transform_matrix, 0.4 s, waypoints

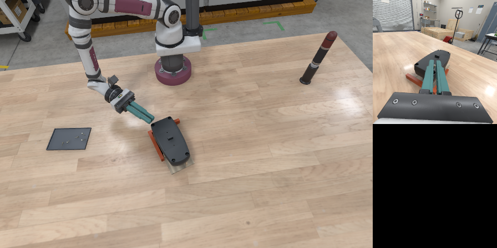R 333 -111 110, 66 73 -18, 74 -67 0, 6. Camera 769 -24 697, -56 5 -83, 14 99 -3
matrix: 0.122 0.740 0.662 0.333 0.132 -0.673 0.728 -0.111 0.984 -0.002 -0.180 0.110; gripper: 0.006

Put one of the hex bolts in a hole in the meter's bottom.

matrix: 0.123 0.739 0.662 0.333 0.132 -0.673 0.727 -0.110 0.984 -0.002 -0.180 0.092; gripper: 0.000
